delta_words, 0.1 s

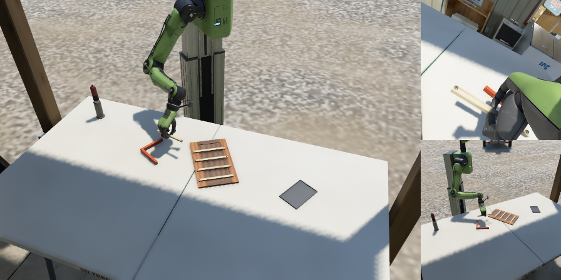R -211 1117 1332, 3 100 -7, -61 -4 -79, 0, tips 18 35 106, 18 57 108, 6 44 64, -10 42 57. Base. Camera 1197, -1 65 76, 100 1 0

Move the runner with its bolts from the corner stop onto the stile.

R left 1 tipaway 0 close 1t500504498i501497498m500500500r500500500 B494500503
